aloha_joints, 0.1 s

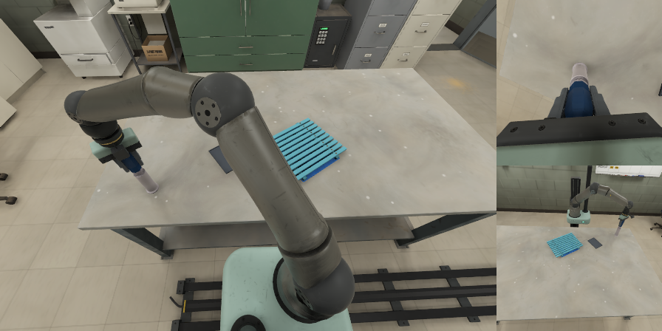R joints -35 44 37 74 -26 70 38, 375 516 159, -1 1 -100, 58 -82 -1, 35. Torso joints 431. Base. Camera 5 149 671, 57 -1 -82, -2 -100 0
[-0.618, 0.770, 0.644, 1.295, -0.451, 1.219, 0.663, 0.31, 0.431, 0.000, 0.000, 0.000]

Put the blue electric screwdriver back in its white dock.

[-0.617, 0.771, 0.645, 1.293, -0.451, 1.222, 0.656, 0.55, 0.431, 0.000, 0.000, 0.000]
